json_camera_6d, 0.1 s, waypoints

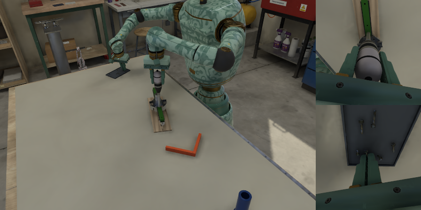R -239 -258 1722, 14 64 75, -93 -17 32, 2. L 0 -111 1132, 5 82 57, -98 -8 20, 36. Base. Camera 779, -5 -82 -57
{"right": {"position": [-0.239, -0.258, 1.722], "rotation": [-0.333, 0.749, -0.573, -0.932, -0.168, 0.321], "gripper": 0.002}, "left": {"position": [0.000, -0.111, 1.132], "rotation": [-0.208, 0.569, -0.795, -0.977, -0.082, 0.196], "gripper": 0.036}, "base": [0.000, 0.000, 0.000]}

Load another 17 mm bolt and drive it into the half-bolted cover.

{"right": {"position": [-0.238, -0.257, 1.723], "rotation": [-0.337, 0.750, -0.569, -0.929, -0.166, 0.332], "gripper": 0.000}, "left": {"position": [0.001, -0.109, 1.134], "rotation": [-0.216, 0.565, -0.796, -0.975, -0.086, 0.203], "gripper": 0.001}, "base": [0.000, -0.001, 0.000]}
